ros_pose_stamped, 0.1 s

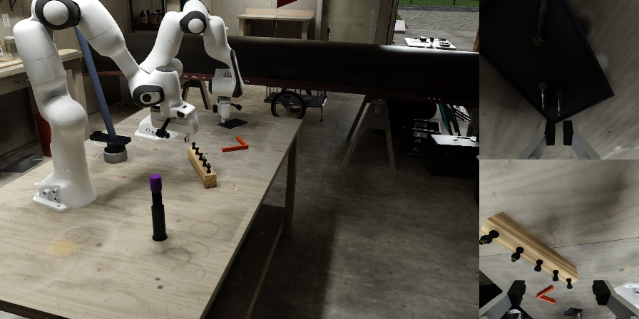R 342 -77 936, 3 17 -98, -99 15 0, 80. L 300 599 796, -1 0 -100, 49 -87 -1, 9. Camera 1007 -1458 1511, -26 88 -40, 96 29 2
right_pose: {position: {x: 0.3417, y: -0.0765, z: 0.9363}, orientation: {x: -0.648, y: 0.757, z: 0.056, w: 0.068}}
right_gripper: {position: 0.0800}
left_pose: {position: {x: 0.3000, y: 0.5989, z: 0.7956}, orientation: {x: -0.967, y: -0.255, z: 0.003, w: 0.003}}
left_gripper: {position: 0.0092}

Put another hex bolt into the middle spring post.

right_pose: {position: {x: 0.3416, y: -0.0763, z: 0.9363}, orientation: {x: -0.648, y: 0.757, z: 0.056, w: 0.068}}
left_pose: {position: {x: 0.3002, y: 0.5979, z: 0.7919}, orientation: {x: -0.967, y: -0.255, z: 0.003, w: 0.002}}
left_gripper: {position: 0.0096}
